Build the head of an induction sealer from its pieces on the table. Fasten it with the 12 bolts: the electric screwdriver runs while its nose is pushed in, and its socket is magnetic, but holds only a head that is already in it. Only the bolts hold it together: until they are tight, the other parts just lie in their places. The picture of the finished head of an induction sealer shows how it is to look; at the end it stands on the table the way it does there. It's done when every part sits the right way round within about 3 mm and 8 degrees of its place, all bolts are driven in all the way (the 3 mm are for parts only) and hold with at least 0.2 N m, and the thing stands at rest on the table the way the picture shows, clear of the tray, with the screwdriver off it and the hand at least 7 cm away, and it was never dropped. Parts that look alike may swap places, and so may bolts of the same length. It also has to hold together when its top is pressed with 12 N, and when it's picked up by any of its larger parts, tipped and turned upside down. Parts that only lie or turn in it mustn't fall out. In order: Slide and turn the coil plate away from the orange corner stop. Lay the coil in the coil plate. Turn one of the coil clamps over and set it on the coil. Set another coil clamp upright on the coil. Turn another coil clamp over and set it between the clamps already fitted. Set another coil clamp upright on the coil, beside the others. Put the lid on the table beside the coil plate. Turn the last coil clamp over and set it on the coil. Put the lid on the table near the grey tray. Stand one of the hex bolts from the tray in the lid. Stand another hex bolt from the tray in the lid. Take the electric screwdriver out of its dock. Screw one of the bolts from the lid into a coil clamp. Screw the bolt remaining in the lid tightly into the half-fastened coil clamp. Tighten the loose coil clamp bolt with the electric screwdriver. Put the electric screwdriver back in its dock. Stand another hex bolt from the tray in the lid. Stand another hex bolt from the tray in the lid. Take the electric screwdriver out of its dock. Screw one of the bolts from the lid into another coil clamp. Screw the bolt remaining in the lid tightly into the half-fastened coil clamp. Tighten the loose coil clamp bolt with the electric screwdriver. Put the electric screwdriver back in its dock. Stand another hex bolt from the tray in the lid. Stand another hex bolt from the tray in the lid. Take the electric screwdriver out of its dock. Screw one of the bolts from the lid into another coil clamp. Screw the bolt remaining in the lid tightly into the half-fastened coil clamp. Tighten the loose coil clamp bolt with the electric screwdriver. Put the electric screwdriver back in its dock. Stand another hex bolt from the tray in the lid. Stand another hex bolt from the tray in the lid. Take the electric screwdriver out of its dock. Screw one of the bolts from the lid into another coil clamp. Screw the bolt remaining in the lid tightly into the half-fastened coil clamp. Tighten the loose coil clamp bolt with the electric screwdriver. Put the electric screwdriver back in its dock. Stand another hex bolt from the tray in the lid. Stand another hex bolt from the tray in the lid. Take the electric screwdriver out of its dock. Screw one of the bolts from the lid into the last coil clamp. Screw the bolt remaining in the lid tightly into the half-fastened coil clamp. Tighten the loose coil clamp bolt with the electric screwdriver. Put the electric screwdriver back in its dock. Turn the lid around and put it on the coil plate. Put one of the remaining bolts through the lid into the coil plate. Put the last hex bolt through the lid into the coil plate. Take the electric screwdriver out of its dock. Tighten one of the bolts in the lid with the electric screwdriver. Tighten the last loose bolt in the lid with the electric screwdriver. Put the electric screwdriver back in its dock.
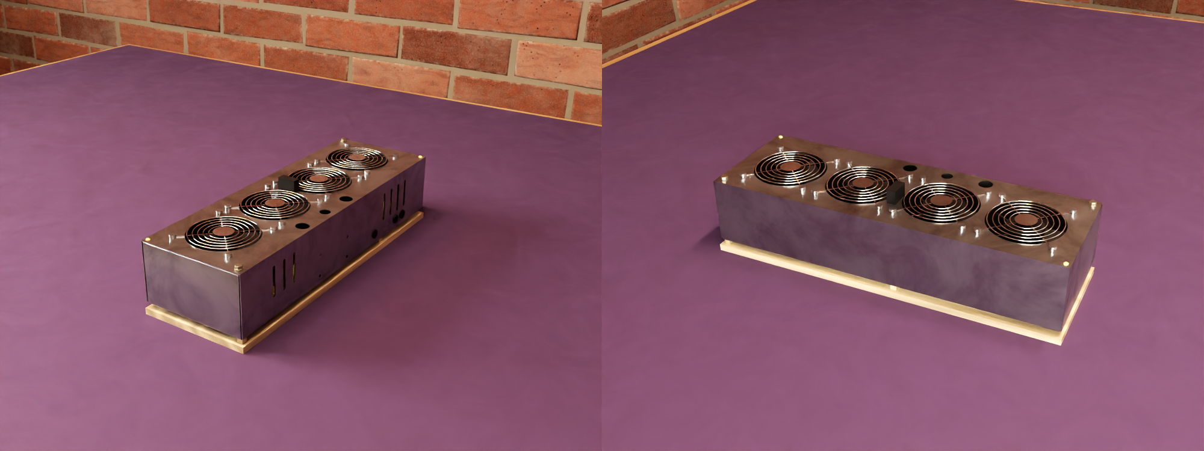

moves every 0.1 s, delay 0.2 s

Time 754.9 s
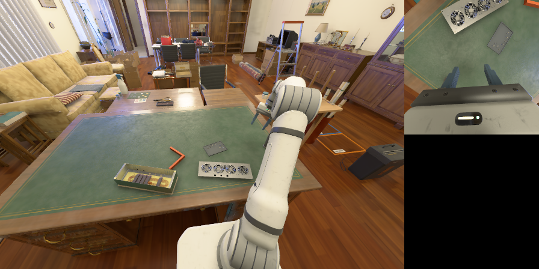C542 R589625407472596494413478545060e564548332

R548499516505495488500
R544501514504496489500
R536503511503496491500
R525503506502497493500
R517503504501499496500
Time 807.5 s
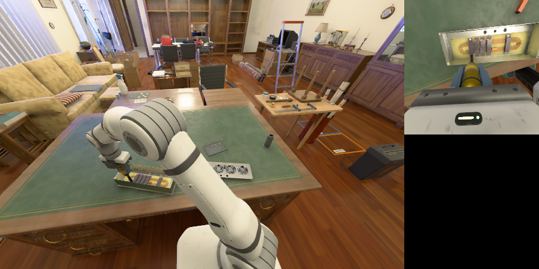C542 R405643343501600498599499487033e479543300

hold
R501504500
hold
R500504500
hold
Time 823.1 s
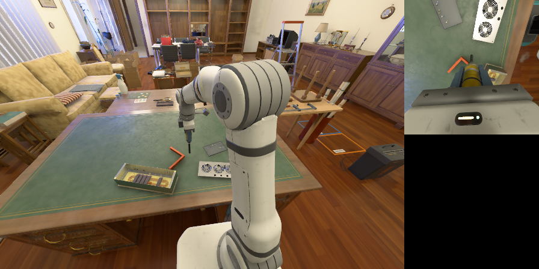C542 R490622384496600498515499401033e523526302

R550494515500523499500
R550494514500523499500
R550496513500523500500
R550497512500523500500
R549497512500523499500
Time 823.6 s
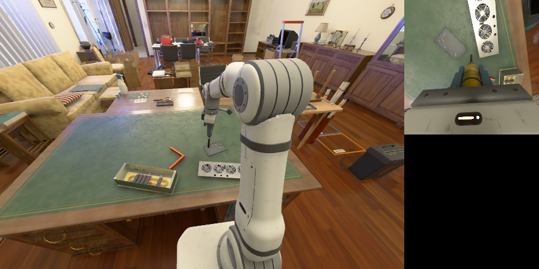C542 R519619392495600500471498404033e531526304

R549496513500523499500
R550496514500524499500
R551496514500524500500
R551496515500523500500
R551496515500523499500
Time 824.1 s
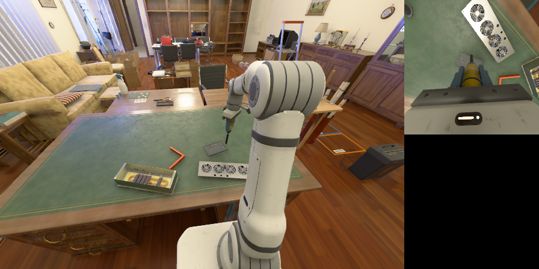C542 R544618398496600501436498423033e538528308

R551496515500523499500
R551496515500523500500
R551497514500523500500
R550498513500523499500
R549497514500523499500
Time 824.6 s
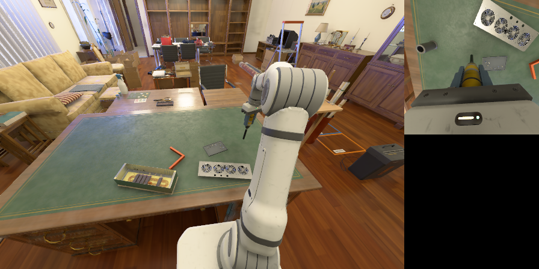C542 R573616405496600502410497457033e548534317

R548496514500523500500
R548496513500523500500
R547496512500522499500
R545495511500520499500
R539496510500518500500
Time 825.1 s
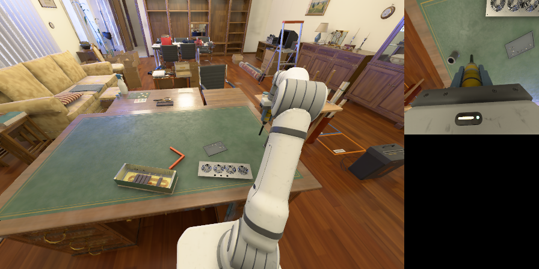C542 R602615412497600503400497504033e564546329

R532497507500515500500
R523498505500511499500
R514498503500507499500
R507498502
R502498501501501500500
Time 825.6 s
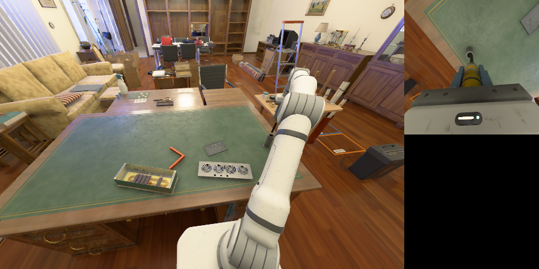C542 R619614415498600503405498530033e572555335

hold
R499499499
hold
hold
hold
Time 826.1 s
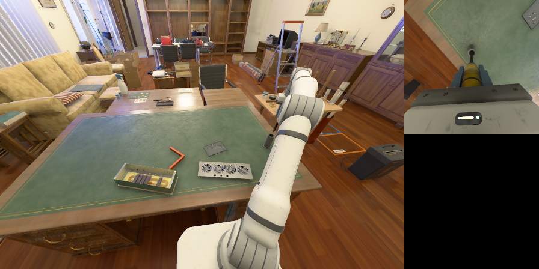C542 R621614416499600504406498533033e573556335

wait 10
R500501500
R500504500
R501509500
R501514499
R501519499
R501522500
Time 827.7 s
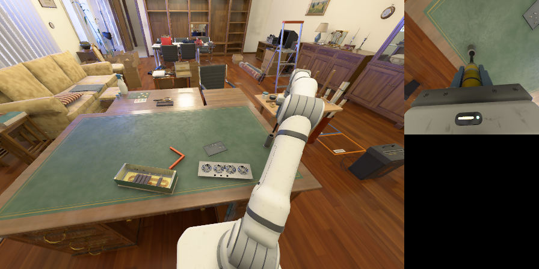C542 R621616416499600504406498533033e573556335

R501525500
R500527499
R499530499
R498532500
R499531500
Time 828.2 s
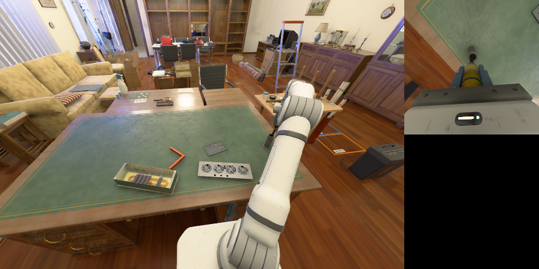C542 R621631416499600504406498533033e574558337

R499526500
R500518499
R500512500500500500500
R499508500
R500506499499500500521
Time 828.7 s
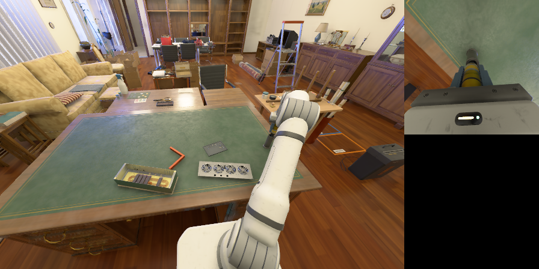C542 R621645416499600504406498534033e575562339

R501504499
hold
hold
hold
hold
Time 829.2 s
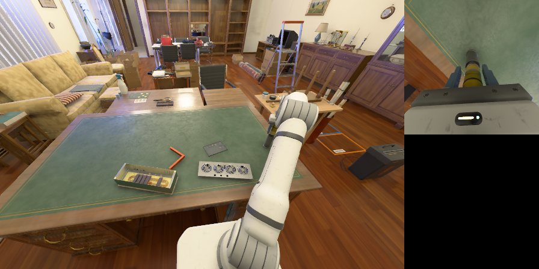C542 R621647416498600503406497534054e575562340

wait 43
R500498500
R500495500
R500491499
R500485499
R500480499
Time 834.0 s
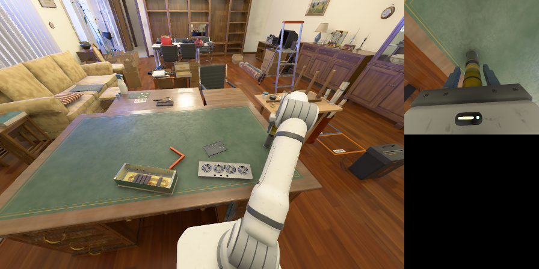C542 R621646416499600503406498534054e575562339

R501476500
R501473500
R500473499
R496474500500501500500
R490476500500503500500
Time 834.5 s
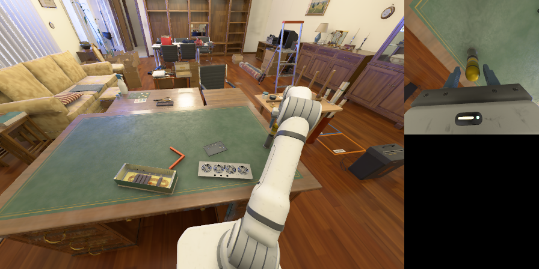C542 R621634416499600503406498533054e574559337

R481479501500506499500
R470486502501510499500
R461494502501512499469
R454502501500514499500
R451508501500515499500
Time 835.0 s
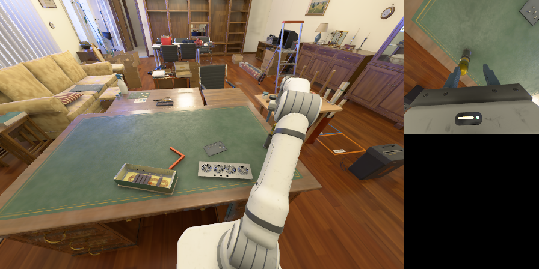C542 R610624416500600504410498544054e569553335

R451514500501515499500
R452519500501515499500
R453522501501515499500
R454523502501515500500
R455524500501514500500
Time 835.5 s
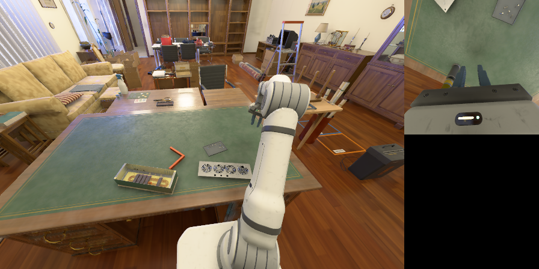C542 R584631415504600504426500567023e556546332

R456526499501514499500
R456528500501514499500
R457530501501513500500
R458531500501513500500
R460533500501512500500
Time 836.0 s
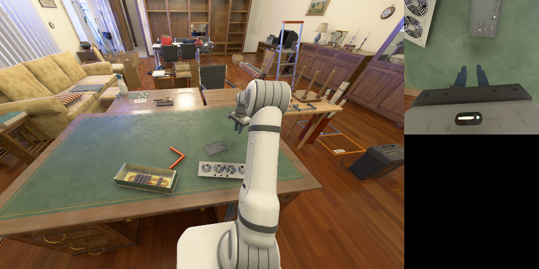C542 R556647415506600505449499586023e543546335

R463535501501511500500
R467536501501510499500
R472532500501509499500
R478526500501507500500
R485518499501505501500
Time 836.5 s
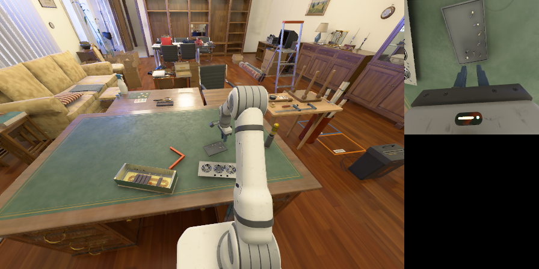C542 R538664415509600504466499594023e535551341

R491511499
R496505499500501500500
hold
hold
hold
